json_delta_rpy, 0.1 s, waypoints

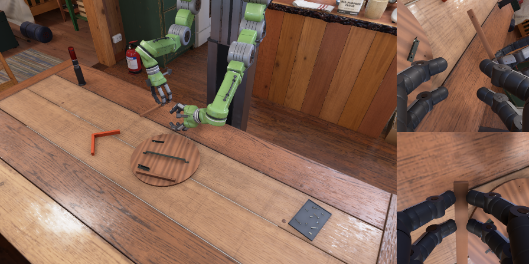R 436 -60 891, 4 34 -94, 23 91 34, 9, tips 18 -14 146, 18 11 146, -18 10 146, -18 -14 146. L 528 79 915, -7 -86 -51, -58 -38 72, 34, tips 18 25 146, 18 -25 147, -18 -25 146, -18 25 147. Base. Camera 1262 704 1710, -61 -42 -68, -56 83 0

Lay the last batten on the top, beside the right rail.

{"right": {"position": {"x": 2.8, "y": 38.1, "z": 4.2}, "rotation": {"roll": 1.9, "pitch": -2.0, "yaw": 9.0}, "grip": 0.01, "thumb": {"thumb_x": 0.0, "thumb_y": 16.5, "thumb_z": -7.5}, "index": {"index_x": 0.0, "index_y": -23.8, "index_z": -12.4}, "middle": {"middle_x": 0.0, "middle_y": -25.1, "middle_z": -13.5}, "ring": {"ring_x": 0.0, "ring_y": 24.4, "ring_z": -11.5}}, "left": {"position": {"x": -6.6, "y": -17.5, "z": -1.6}, "rotation": {"roll": -2.4, "pitch": 19.7, "yaw": 12.1}, "grip": 0.26, "thumb": {"thumb_x": 0.0, "thumb_y": 0.1, "thumb_z": 0.0}, "index": {"index_x": 0.0, "index_y": -0.1, "index_z": 0.0}, "middle": {"middle_x": 0.0, "middle_y": -0.1, "middle_z": -0.1}, "ring": {"ring_x": 0.0, "ring_y": 0.1, "ring_z": 0.0}}, "base": {"forward": 0.4, "left": -0.5, "turn_left": 0.0}}
